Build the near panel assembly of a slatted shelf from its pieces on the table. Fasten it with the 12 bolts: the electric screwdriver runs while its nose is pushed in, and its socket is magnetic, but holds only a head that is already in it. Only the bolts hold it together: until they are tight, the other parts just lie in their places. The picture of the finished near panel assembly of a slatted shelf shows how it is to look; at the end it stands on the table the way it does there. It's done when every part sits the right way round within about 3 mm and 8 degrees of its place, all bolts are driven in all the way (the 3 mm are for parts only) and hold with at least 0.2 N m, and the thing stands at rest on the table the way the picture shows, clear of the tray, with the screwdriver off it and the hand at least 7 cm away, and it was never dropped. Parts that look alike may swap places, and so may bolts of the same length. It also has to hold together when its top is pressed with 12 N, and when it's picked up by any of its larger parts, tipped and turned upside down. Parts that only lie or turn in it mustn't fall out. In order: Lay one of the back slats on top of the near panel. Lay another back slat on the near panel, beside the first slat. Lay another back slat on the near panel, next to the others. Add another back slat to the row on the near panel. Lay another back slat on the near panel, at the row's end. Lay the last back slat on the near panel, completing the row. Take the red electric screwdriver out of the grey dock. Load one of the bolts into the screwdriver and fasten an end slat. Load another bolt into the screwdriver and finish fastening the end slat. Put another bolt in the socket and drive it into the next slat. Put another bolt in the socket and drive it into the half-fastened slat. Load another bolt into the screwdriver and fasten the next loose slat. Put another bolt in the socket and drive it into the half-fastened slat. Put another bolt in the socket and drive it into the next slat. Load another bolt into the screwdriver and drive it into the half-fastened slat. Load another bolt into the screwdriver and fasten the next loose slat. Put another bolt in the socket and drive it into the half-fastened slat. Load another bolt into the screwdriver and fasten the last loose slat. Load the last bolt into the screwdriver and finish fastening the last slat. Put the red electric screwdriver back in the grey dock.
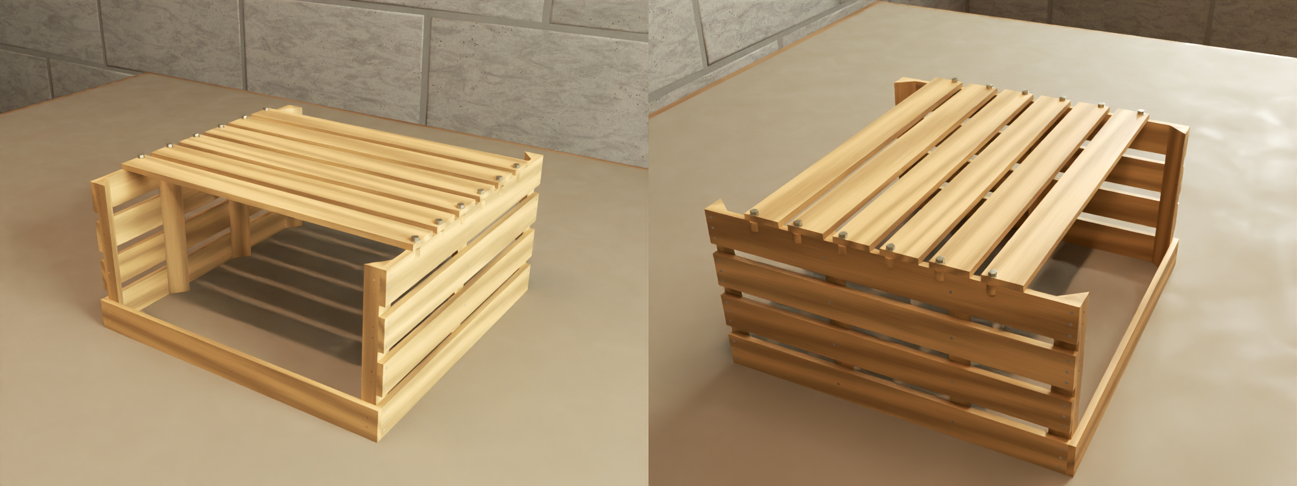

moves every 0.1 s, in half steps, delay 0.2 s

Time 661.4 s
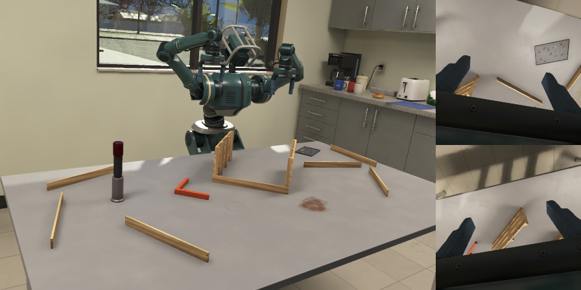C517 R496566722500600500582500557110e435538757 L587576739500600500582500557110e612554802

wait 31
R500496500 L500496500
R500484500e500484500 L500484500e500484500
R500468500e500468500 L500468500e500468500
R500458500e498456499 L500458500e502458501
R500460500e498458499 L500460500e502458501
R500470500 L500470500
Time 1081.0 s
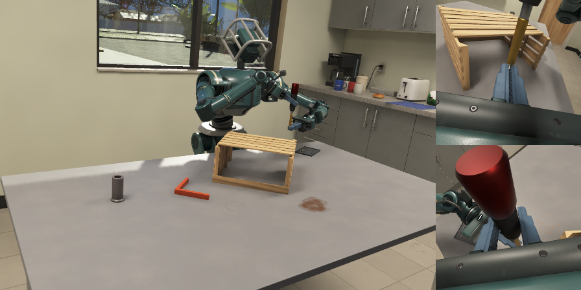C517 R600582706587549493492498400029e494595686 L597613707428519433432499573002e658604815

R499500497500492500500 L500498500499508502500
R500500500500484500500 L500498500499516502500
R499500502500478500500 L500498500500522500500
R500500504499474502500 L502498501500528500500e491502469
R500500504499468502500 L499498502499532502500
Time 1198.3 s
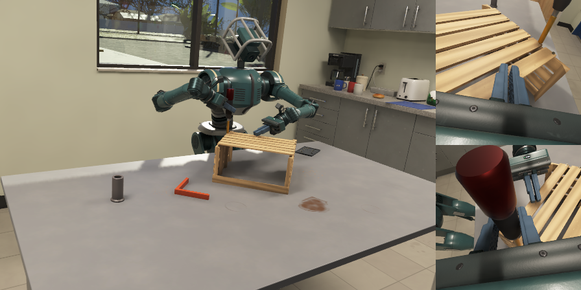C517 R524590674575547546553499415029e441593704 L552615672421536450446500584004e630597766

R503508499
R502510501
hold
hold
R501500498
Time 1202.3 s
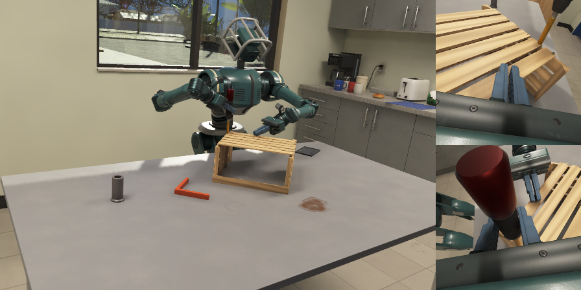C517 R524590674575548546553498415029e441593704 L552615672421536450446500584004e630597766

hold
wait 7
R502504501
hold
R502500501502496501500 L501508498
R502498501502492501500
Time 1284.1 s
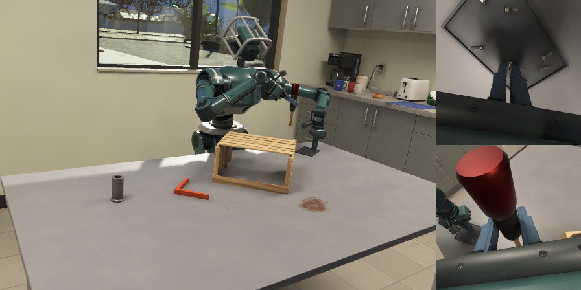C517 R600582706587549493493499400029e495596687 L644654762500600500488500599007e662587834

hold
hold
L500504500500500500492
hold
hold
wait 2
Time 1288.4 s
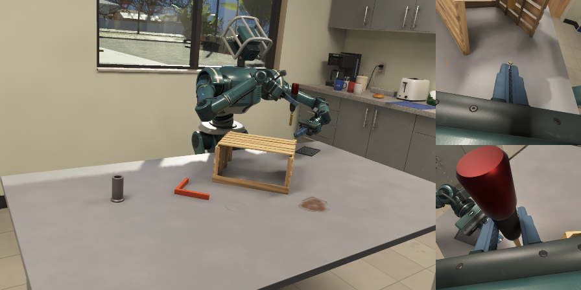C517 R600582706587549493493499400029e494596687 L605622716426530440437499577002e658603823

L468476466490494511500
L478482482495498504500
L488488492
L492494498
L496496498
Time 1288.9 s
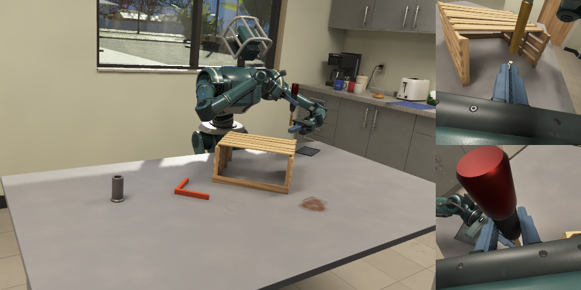C517 R600582706587549493493499400029e494596687 L597616708427517434433498574002e656607816

hold
L500498500
L500498500
hold
hold
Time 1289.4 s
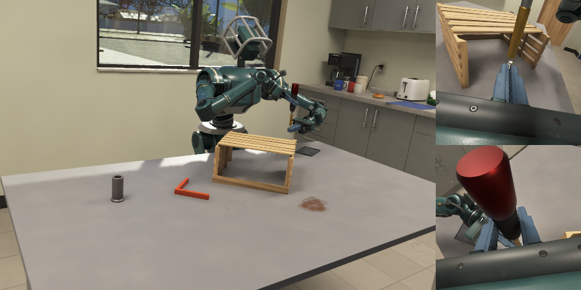C517 R600582706587549493493499400029e494596687 L597615707427517434433499574002e656606816

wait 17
L500498500
L499494497
L498492495
L498492495
L501494498
L502494501
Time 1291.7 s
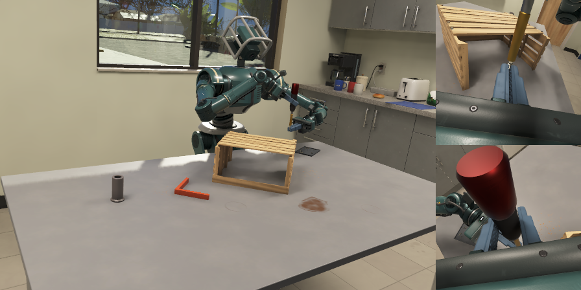C517 R600582706587549493493499400029e494596687 L597614707427517434433499574002e656606815

L503494504
L504496505
L504496502
hold
L498498499
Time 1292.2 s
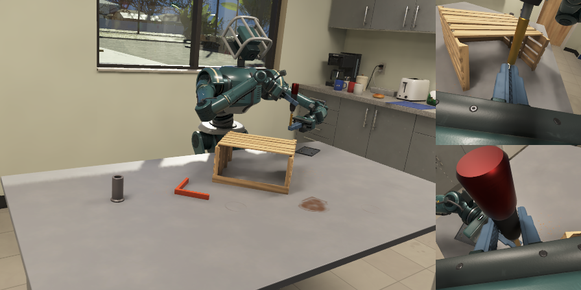C517 R601582706587548493493499400029e494596687 L597613707427518434433499574002e656605816

hold
hold
L500500500
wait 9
L500502500500500500514
L500502500500500500506
L498502499
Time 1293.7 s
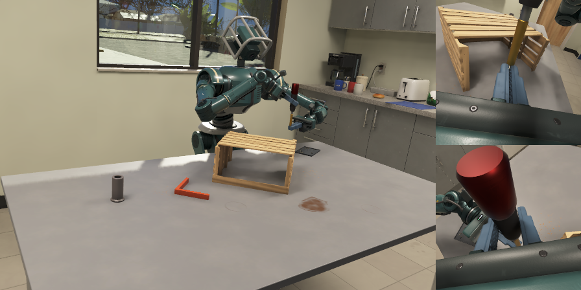C517 R601582706587549493493499400029e494596687 L597613707427517434433499574002e656605815

hold
hold
hold
L500502500
L502506501
L502510501
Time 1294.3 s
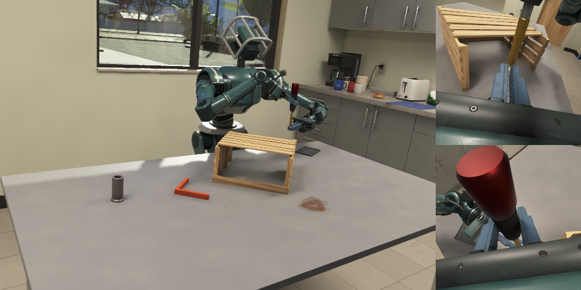C517 R600582706587549493493499400029e494596687 L597613707427517434433499574005e656605815

L500516500
L500518500
L500514500
L499508502
hold
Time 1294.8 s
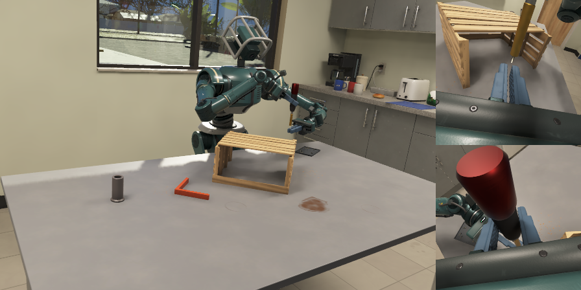C517 R601582706587549493493499400029e494596687 L597617707427517434433499574005e655608816

hold
hold
hold
hold
hold
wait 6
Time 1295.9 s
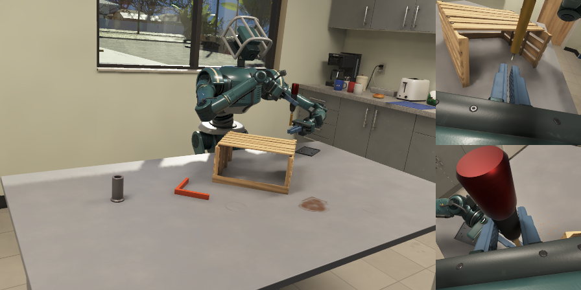C517 R600582706587549493493499400029e494596687 L597617707427517434433499574005e655608816

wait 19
R499496502
R499490497500502500500
R497480492500504500500
R496474478500506500500
R492468462500512500500
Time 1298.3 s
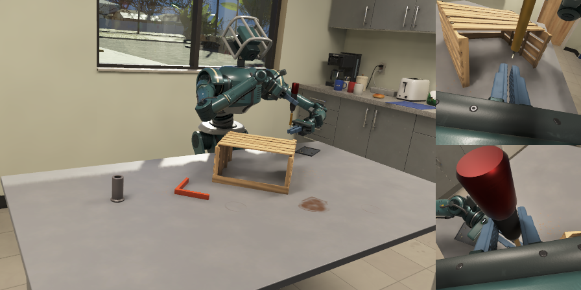C517 R600580706587549492491499400029e495595687 L597617707427517434433499574005e655608816

R491464444500518500500
R490462427498522499500
R487466415497524501500
R485472407499524502500
R483480406500522500500
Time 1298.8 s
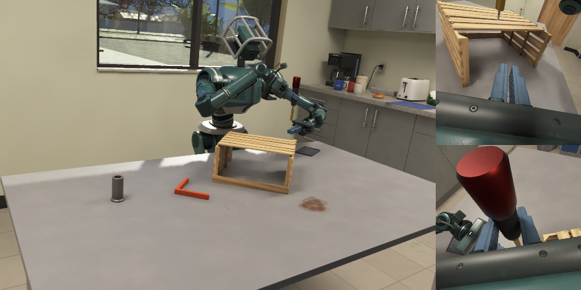C517 R598571690584549477475498403029e494589686 L597617707427517434433499574005e655608816

R482486412498520499500
R481492418498518499500
R484496420500518500500
R485502418500520500500
R484506418499520502500
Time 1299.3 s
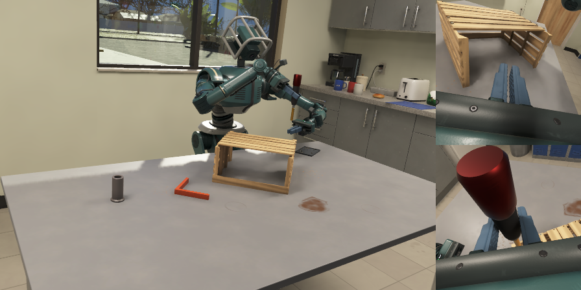C517 R594568666578549462458498409029e491586685 L597617707427517434433499574005e655608816

R482510412497522501500
R481518410498524499500
R482528417500524500500
R483532428500522500500
R488530449500518500500
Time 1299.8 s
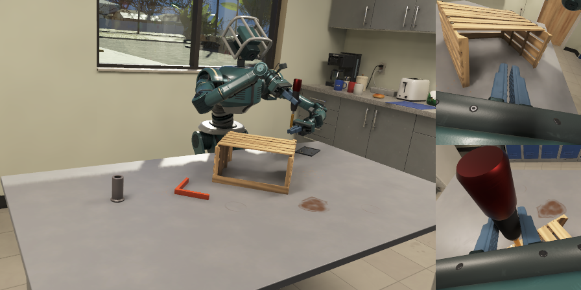C517 R589573643569550447440497420029e490587685 L597617707427517434433499574005e655608816

R492524467500512500500
R497514480499508502500
R498506490
hold
hold
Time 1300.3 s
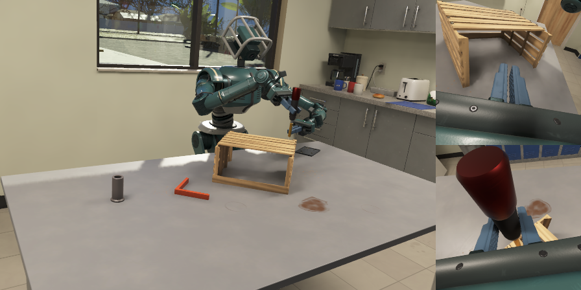C517 R587578634562550440432496427029e491588685 L597617707427517434433499574005e655608816

hold
hold
hold
hold
hold
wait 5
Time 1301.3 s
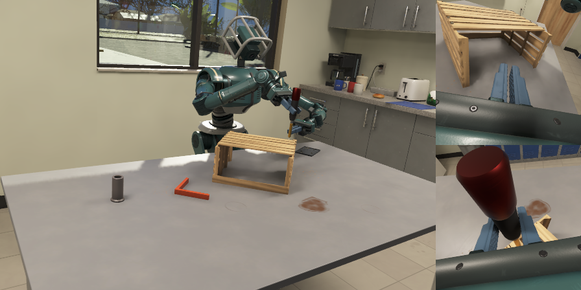C517 R587578634562550440432496427029e491588685 L597617707427517434433499574005e655608816

hold
hold
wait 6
R501500503 L499500497
R506504505 L500498496
R517510511 L497494487500498500500
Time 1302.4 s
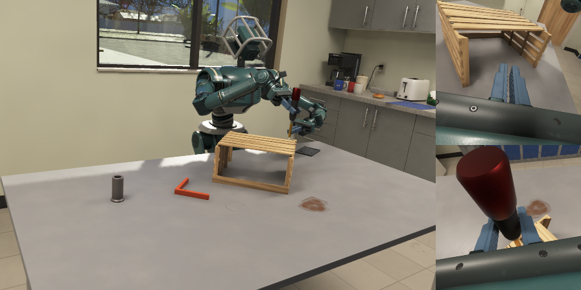C517 R587578634562550440432496427029e491588685 L597617707427517434433499574005e655608815

R527520518 L494490472
R530526520 L490482454501496498500
R528526516 L486470435
R520518510 L484462425501496498500
R509512505 L481462423501496498500
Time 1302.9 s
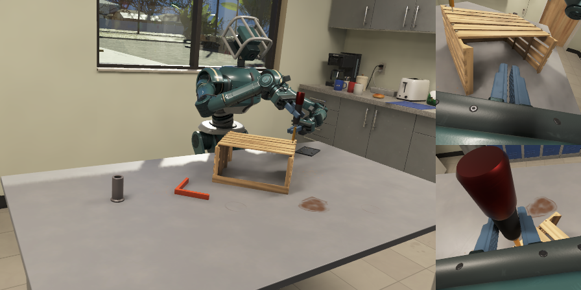C517 R594584638562550440432496427029e495591686 L595613697429518432431499572005e654606806

R504508502 L482468421501494498500e482466426
R500506500 L484474418501494498500
R500504500 L485488418501494498500
R497502501 L486506426
R499502502 L491518439501496498500
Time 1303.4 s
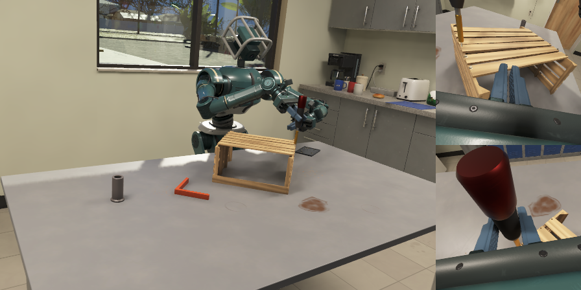C517 R595587638562550440432496427029e496592686 L590606675432520430428499570005e648599786

L494524459
R500500500 L497522479
L502514492500498500500
L502504496
hold
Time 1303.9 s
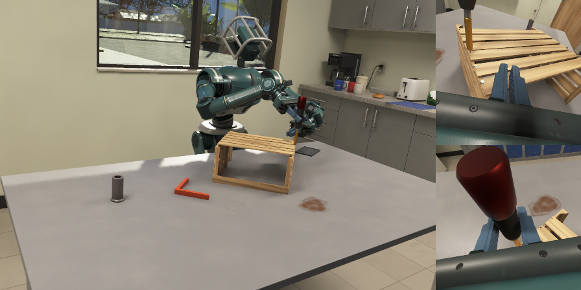C517 R595587638562550440432496427029e496593686 L589611665433521429427499568005e640601778

hold
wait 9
L500502500
L500504500
L498506499
L498508499
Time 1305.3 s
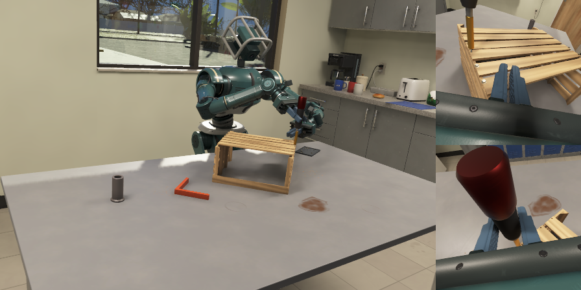C517 R595587638562550440432496427029e496593686 L589611665433521429427499568005e640601778

L500510500
L500510500
L498508499
L497506501
L499506502
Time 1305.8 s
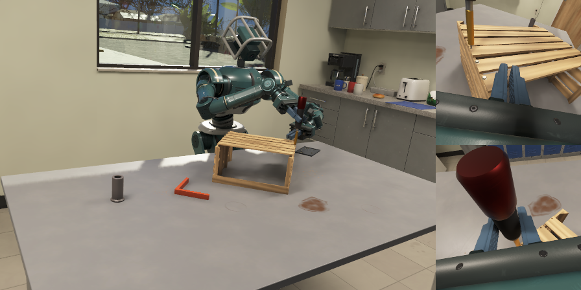C517 R595587638562550440432496427029e496593686 L589614665433521428427499568005e639603777

hold
L500504500
L500504500
R499498502 L499506502
L501506503
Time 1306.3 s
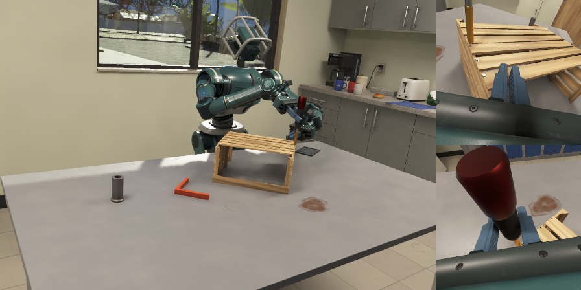C517 R595587638562550440432496427029e496593686 L589615665433520428427499568005e639604778

R501500503 L502508501
R503500504
R504500506
hold
R501498507
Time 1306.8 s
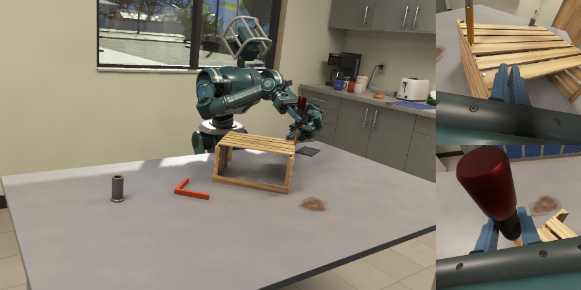C517 R595587639562550440432496427029e496593686 L589615665433520428427500568005e639604778

R501498507
R501500507
hold
R501500503
R501498503
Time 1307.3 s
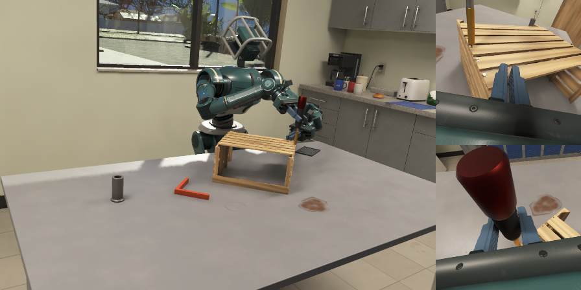C517 R596587640562550440432496427029e496593687 L589615665433520428427500568005e639604778

hold
hold
hold
hold
hold
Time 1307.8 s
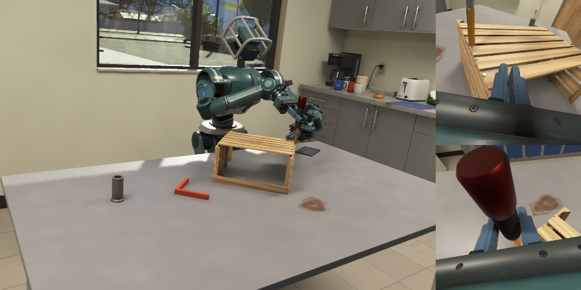C517 R596587640562550440432496427029e496593687 L589615665433520428427499568005e639604778

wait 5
R500500500
R501500498
R500500496
R500500496
R499500497
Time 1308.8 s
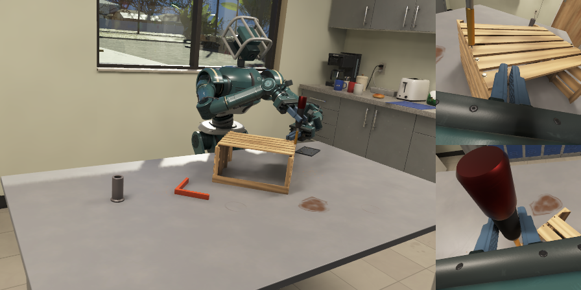C517 R596587640562550440432496427029e496593687 L589615665433520428427500568005e639604778

R499502497
R499504497
R498504499
R498504499
R500506500498500499500
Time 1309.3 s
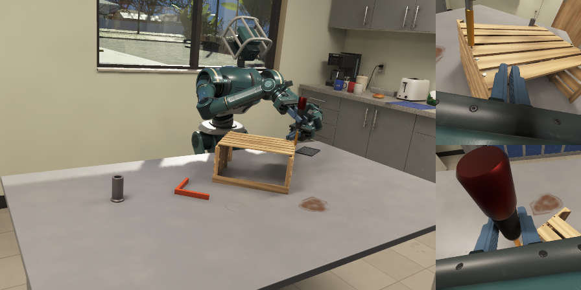C517 R596588640562551440432497427029e496593687 L589615665433520428427500568005e639604778

hold
R500508500
R500510500
hold
hold
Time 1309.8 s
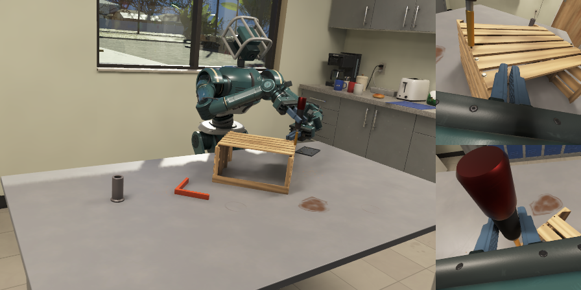C517 R595588640563549440432496427029e495594687 L589615665433520428427500568005e639604778

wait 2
R501510498
hold
R498510499
hold
R501510498
R501512498
hold
R499512497
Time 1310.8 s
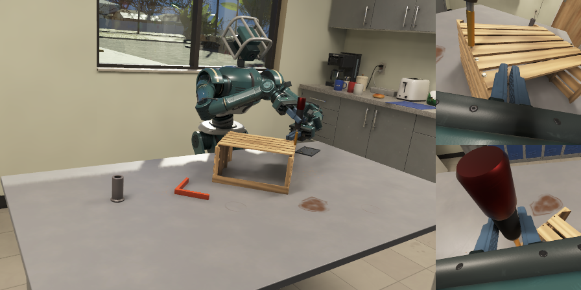C517 R595588640563549440432496427029e495594687 L589615665433520428427500568005e639604778

hold
hold
hold
hold
hold
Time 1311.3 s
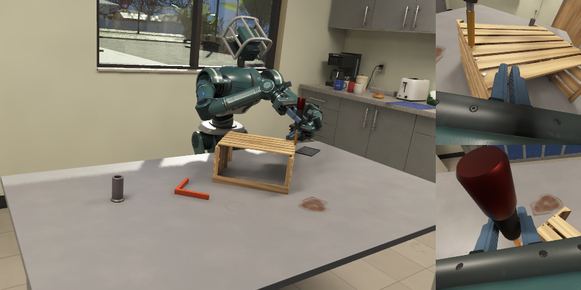C517 R595589640563549440432497427029e495594687 L589615665433520428427500568005e639604778

R500512496
hold
hold
R501512498
hold
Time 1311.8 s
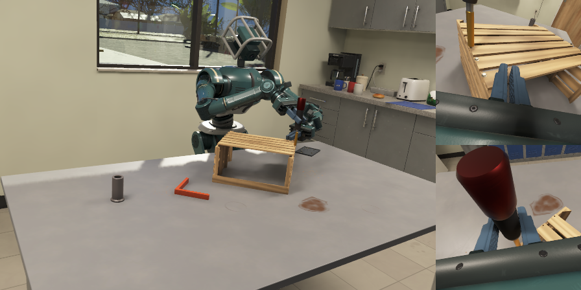C517 R595589640563549440432497426029e495594687 L589615665433520428427500568005e639604778

hold
hold
R499512497
R499512497
hold
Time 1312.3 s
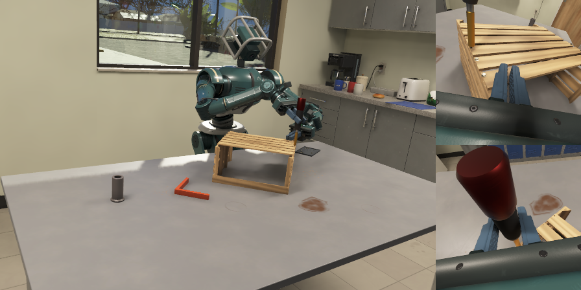C517 R595589640563549440432497426029e495594687 L589615665433520428427500568005e639604778

hold
hold
hold
hold
hold
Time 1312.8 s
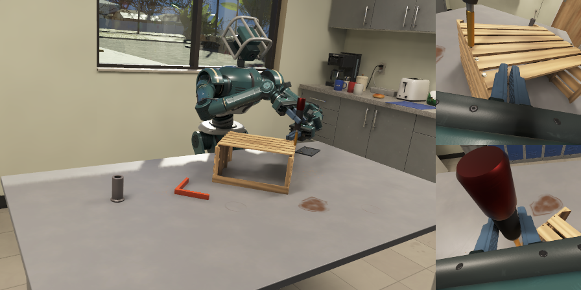C517 R595589640563548440432497427029e494595687 L589615665433520428427500568005e639604778

hold
R499514497
hold
hold
hold
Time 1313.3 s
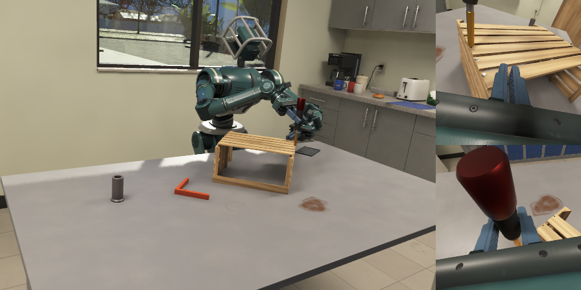C517 R595589640563549440432497426029e494595687 L589615665433520428427500568005e639604778

R502514496
hold
hold
hold
hold
